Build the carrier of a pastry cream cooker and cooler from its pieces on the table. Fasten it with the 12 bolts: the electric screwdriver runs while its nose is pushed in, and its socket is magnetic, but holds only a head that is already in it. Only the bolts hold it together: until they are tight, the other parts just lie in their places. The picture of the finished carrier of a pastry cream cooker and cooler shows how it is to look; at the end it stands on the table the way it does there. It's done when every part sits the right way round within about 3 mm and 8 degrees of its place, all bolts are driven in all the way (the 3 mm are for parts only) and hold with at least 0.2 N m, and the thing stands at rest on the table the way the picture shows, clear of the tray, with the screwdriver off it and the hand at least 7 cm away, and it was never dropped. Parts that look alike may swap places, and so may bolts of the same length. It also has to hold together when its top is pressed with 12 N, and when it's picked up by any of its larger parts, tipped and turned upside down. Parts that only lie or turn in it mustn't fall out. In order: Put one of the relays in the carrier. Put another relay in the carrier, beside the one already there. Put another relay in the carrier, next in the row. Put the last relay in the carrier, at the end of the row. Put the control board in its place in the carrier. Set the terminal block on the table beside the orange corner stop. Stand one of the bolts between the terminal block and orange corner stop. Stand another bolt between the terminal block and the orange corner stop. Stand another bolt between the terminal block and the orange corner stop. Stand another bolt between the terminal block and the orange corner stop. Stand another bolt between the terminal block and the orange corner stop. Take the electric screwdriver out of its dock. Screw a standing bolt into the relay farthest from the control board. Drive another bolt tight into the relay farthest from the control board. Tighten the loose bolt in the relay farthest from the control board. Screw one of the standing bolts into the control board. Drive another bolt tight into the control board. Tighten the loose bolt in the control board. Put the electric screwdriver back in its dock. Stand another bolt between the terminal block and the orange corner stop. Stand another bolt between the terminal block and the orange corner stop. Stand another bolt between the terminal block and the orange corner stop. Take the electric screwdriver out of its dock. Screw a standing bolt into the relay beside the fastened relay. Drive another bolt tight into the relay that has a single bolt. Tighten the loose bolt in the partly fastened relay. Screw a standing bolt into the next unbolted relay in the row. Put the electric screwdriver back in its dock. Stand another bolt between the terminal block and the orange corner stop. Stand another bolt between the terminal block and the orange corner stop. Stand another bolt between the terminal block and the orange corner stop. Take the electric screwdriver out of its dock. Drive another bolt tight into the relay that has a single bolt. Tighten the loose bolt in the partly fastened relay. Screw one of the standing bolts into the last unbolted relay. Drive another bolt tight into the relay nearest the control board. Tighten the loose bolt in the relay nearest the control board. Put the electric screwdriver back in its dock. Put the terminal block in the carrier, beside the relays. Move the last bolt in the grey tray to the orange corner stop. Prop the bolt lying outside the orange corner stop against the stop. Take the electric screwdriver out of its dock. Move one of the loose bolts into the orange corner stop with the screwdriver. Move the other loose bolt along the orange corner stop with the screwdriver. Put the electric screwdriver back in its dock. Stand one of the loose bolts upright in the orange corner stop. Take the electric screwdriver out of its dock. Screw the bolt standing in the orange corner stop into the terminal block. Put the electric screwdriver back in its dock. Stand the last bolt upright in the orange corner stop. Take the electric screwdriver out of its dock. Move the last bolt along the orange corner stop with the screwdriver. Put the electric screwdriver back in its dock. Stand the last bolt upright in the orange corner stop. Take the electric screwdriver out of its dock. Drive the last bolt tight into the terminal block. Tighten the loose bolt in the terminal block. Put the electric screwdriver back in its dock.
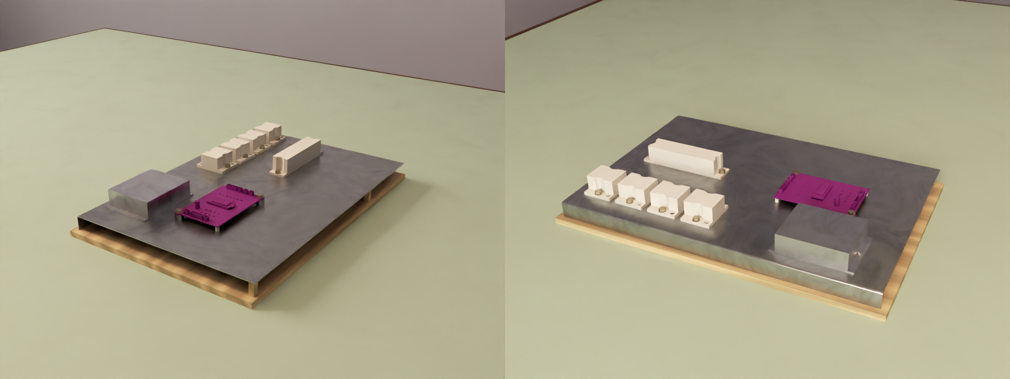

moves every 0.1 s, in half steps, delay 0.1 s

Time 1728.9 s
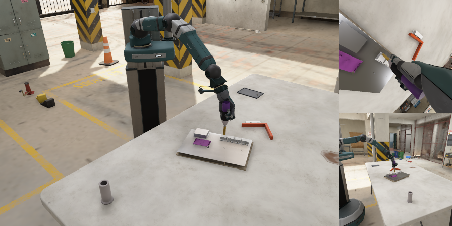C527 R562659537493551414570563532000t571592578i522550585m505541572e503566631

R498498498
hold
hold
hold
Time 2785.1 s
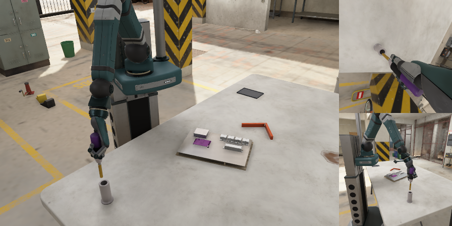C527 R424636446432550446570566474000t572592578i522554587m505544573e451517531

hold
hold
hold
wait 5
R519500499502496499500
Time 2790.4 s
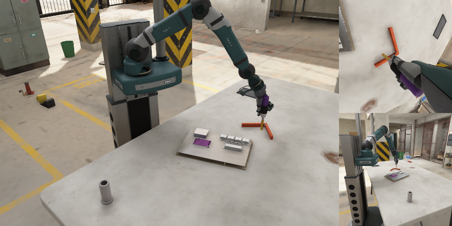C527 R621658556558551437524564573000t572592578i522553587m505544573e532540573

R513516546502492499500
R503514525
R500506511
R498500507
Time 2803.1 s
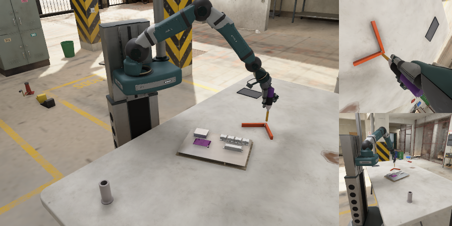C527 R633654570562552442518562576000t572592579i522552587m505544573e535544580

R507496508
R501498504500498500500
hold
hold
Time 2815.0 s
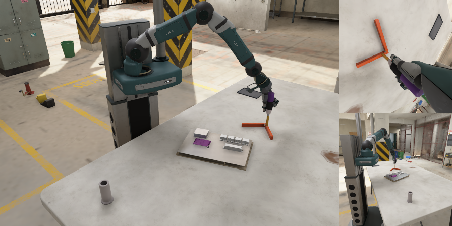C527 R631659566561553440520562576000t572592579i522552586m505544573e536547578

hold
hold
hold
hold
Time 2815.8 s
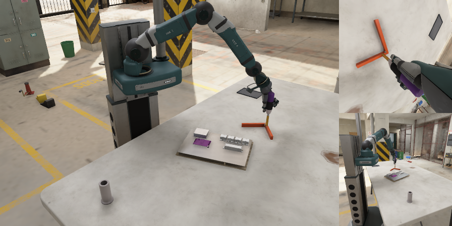C527 R631659566561553440520562576000t571592578i522552586m505544573e536547578

R503486501
R503484503
R503484509500498500500
R506482517
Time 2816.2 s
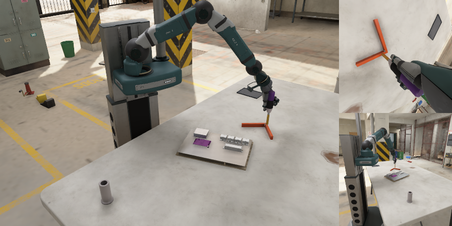C527 R632657566561552441520562576000t571592578i522552586m505544573e536546579

R509482520500498500500
R509486520500496500500
R506490515
hold
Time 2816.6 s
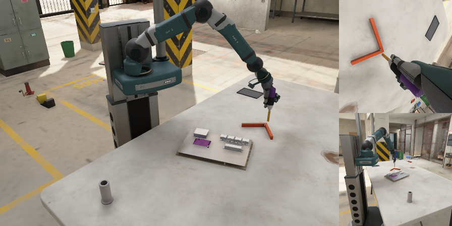C527 R634654570563552442518563576000t571592578i522552586m505544573e535545580

R500496504
hold
hold
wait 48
R499490503
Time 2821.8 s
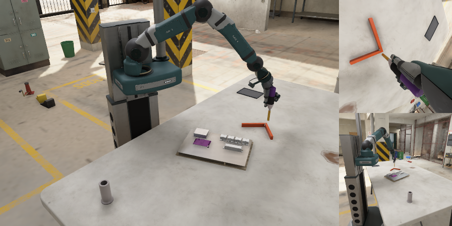C527 R634654570563552442518562576000t571592578i522552586m505544573e535545580

R499480503
R501480504
R503490503501500502500
R501506504
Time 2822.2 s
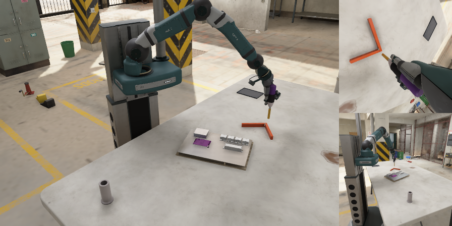C527 R634651571563552442518562576000t571592578i522552586m505544573e534543580

R500520504
R499516503
hold
hold
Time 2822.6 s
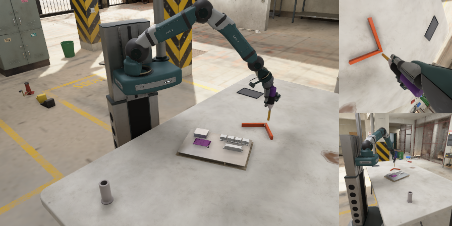C527 R634654571562553442518563576000t571592578i522552586m505544573e535545581

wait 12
R497500503
R492504501
R485508501
R483508500
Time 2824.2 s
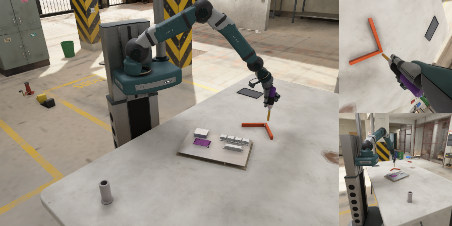C527 R634655571562553442518563576000t571592578i522552586m505544573e535545581

R485510499
R487510499
R489510500
R494506500
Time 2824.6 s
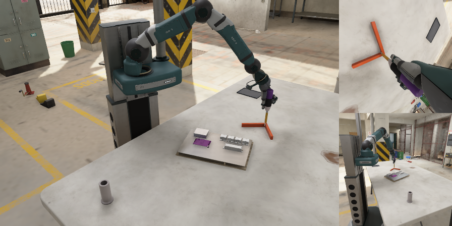C527 R630658570562552442518563576000t571592578i522552586m505544573e535545580

R496504501
R499502503
R499502503
R499502503
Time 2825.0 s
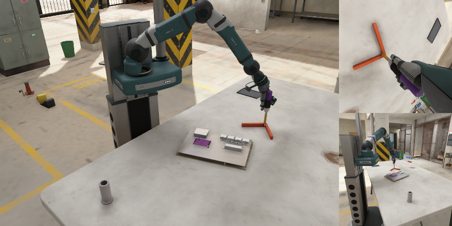C527 R630659570562552442518563576000t571592578i522552586m505544573e536545580

R498502501
hold
hold
hold
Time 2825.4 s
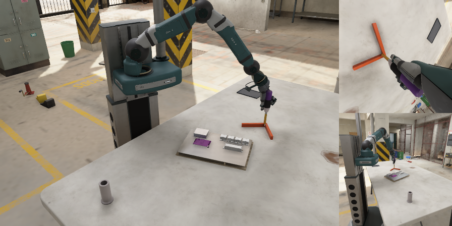C527 R630659570562553442518563576000t571592578i522552586m505543573e536545580

hold
hold
hold
hold
hold
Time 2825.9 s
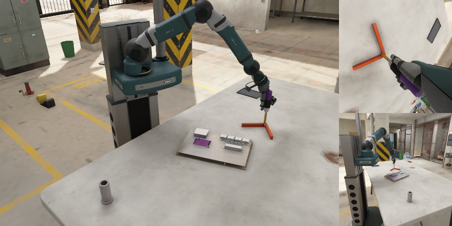C527 R630659570562553442518563576000t571592578i522552586m505543573e536545580

hold
hold
hold
hold
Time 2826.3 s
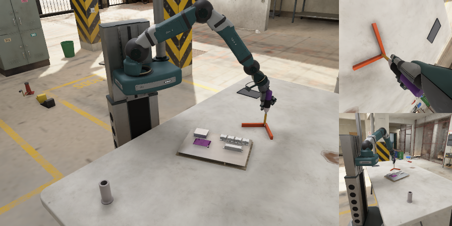C527 R630659570562553442518563576000t571592578i522552586m505543573e536545580

R500502500
hold
R501502502i500497495
hold
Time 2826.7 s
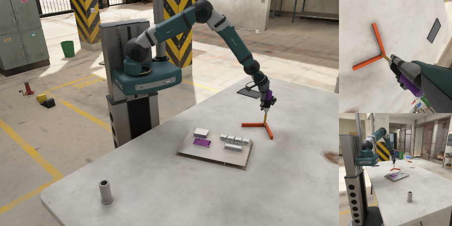C527 R630659570562553442518563576000t571592578i522552586m505543573e536546580

R503500501
R503500503m500500494
R503500503
hold
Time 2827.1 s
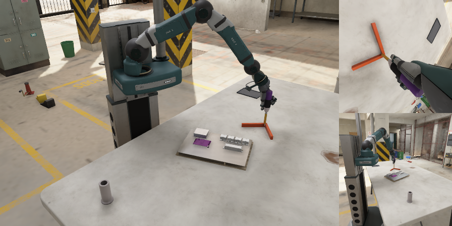C527 R630659571562553442517563576000t571592579i522552586m505543573e536546581

R503500501
hold
R503500501
hold
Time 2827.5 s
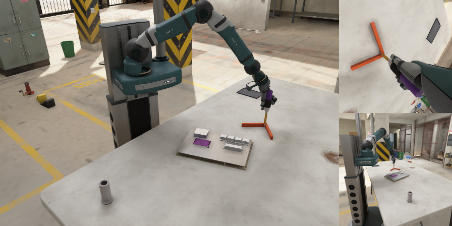C527 R631659571562553442517563576000t571592579i522552586m505543573e536546581

hold
R500502500
hold
hold
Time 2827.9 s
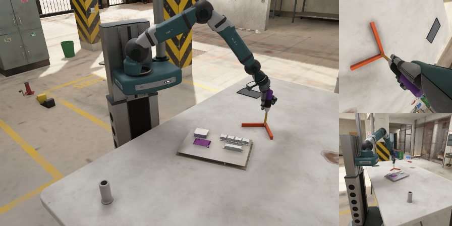C527 R631659571562553442517562576000t571592579i522552586m505543573e536546581

hold
hold
hold
hold
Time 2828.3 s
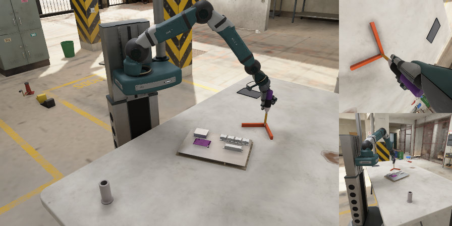C527 R631659571562553442517562576000t571592579i522551586m505543573e536546581

hold
hold
hold
hold
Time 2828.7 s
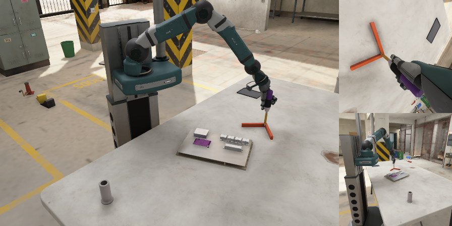C527 R631659571562553442517562576000t571592579i522551586m505543573e536546581

hold
R500500500
R500498500
R500496500
R500492500
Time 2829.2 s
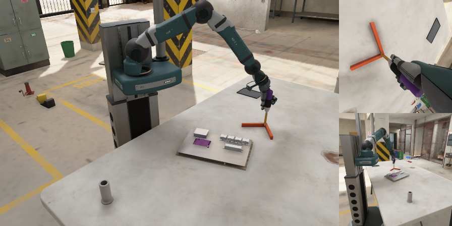C527 R631659571562553442517562576000t571592579i522552586m505543573e536546581

R497492499
R495494498
R494496496
R494498496
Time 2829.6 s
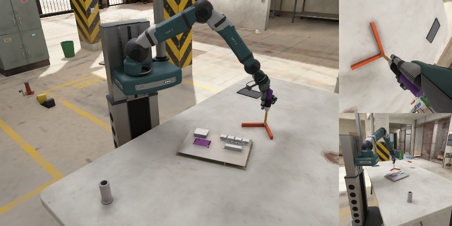C527 R630658571562553442518563576000t571592579i522552586m505543573e535545580

R492500496
R496502500
R498504501
R501504502
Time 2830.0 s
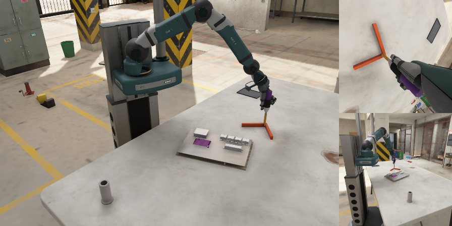C527 R629658570562552442518563576000t571592579i522552586m505543573e535545580

hold
hold
hold
R501500502
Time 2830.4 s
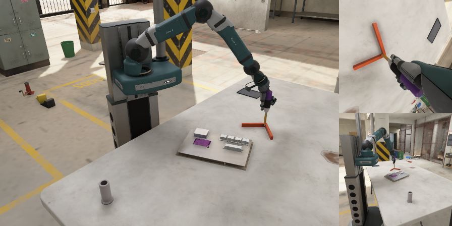C527 R630659570562552442518563576000t571592579i522552586m505543573e536545580

hold
R501500504
R503500503
hold
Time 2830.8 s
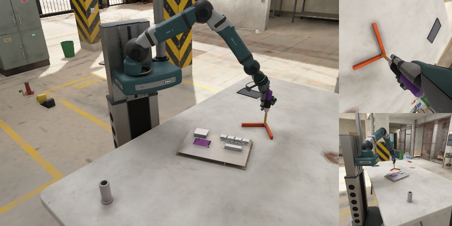C527 R630659570562553442518563576000t571592579i522551586m505543573e536546580

R501500502
R503500501
R503500503
hold
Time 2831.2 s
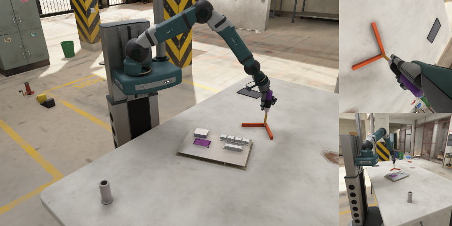C527 R630659571562553442517563576000t571592578i522551586m505543573e536546580

R503498501
R503498501
hold
hold
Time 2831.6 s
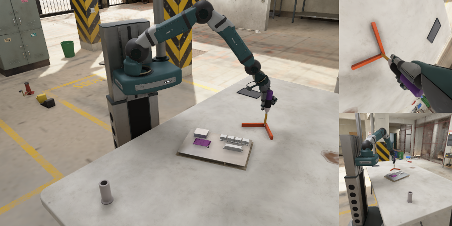C527 R631659571562553442517563576000t572592578i522551586m505543573e536546581

hold
hold
R501500502
hold
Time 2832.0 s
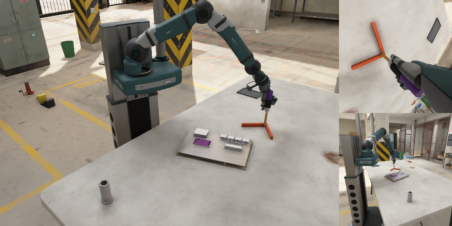C527 R631659571562553442517563576000t572592578i522551586m505543573e536546581

hold
hold
hold
hold
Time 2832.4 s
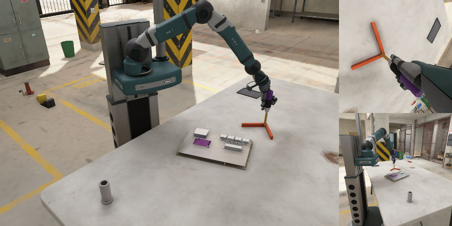C527 R631659571562553442517563576000t572592578i522551586m505543573e536546581

hold
hold
hold
hold
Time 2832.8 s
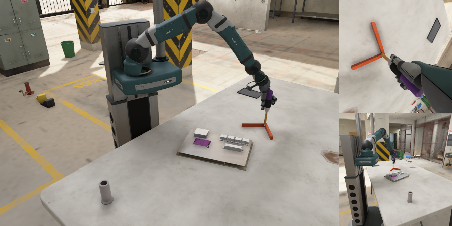C527 R631659571562553442517563576000t572592578i522551586m505543573e536546581

hold
R501502497
R501504497
R501506497i500497495
R501508497
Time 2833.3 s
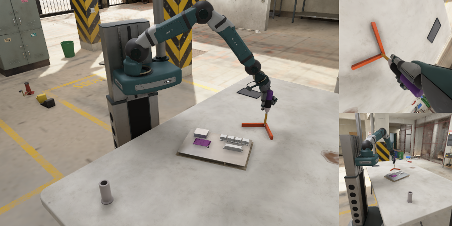C527 R631659571562553442517563576000t572592578i522551586m505543573e536546580

R501510497
hold
hold
R500504496i500497494
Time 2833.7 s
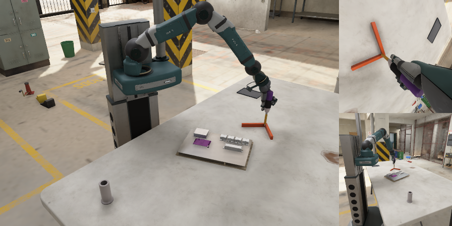C527 R631660571562553442517563576000t572592578i522551586m505543573e536547581

R500500496
R499496496
R495494498
R495490498
